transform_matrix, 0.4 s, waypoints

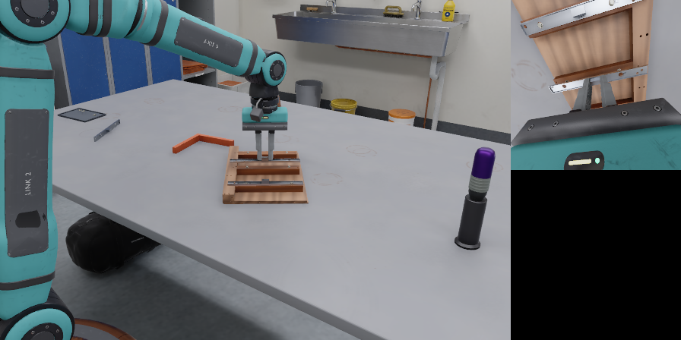R 678 93 59, 0 -1 -100, -83 55 -1, 17. Base. Camera 40 -858 526, 49 77 -41, 84 -54 -1
matrix: -0.551 -0.834 0.001 0.678 -0.834 0.551 -0.012 0.093 0.010 -0.007 -1.000 0.059; gripper: 0.017
base: 0.000 0.000 0.000

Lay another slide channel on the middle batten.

matrix: -0.551 -0.834 0.006 0.678 -0.834 0.551 -0.001 0.093 -0.003 -0.006 -1.000 0.052; gripper: 0.000
